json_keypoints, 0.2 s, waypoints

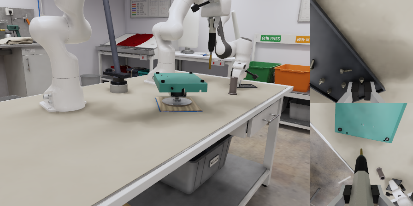R 500 120 368, 0 0 -100, -83 56 0, 28. L 457 592 17, -6 -1 -100, 13 -99 0, 8. Camera 1067 -962 345, -61 74 -28, 77 64 2
{"right": {"points": [499.9, 119.9, 488.1, 519.4, 106.3, 368.0, 479.6, 133.0, 368.1]}, "left": {"points": [464.0, 593.4, 136.5, 458.8, 578.6, 16.7, 455.3, 606.2, 16.7]}}

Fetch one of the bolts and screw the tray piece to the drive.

{"right": {"points": [499.9, 119.9, 489.0, 507.9, 114.0, 369.0, 491.2, 125.2, 369.1]}, "left": {"points": [464.0, 593.4, 136.5, 458.6, 580.1, 16.8, 455.7, 604.7, 16.7]}}
